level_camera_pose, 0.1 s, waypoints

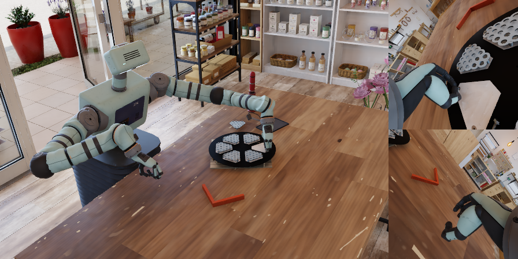R -219 860 1211, 0 100 0, 89 0 -45, 18, tips 14 18 91, 14 60 92, 5 36 62. L 263 970 1538, 0 100 4, -7 -4 100, 0, tips 15 -32 90, 16 -45 92, 5 -38 54. Base. Camera 1007, -3 48 88, 100 7 0
R445715553500600500589500455018t500500500i500500500m500500500 L566743634500600504493496600000t500500500i500500500m500500500 B500500500

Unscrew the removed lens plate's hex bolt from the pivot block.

R445715553500600500590500457017m500500499 L565743635499600503460497592001t500497498i500503498
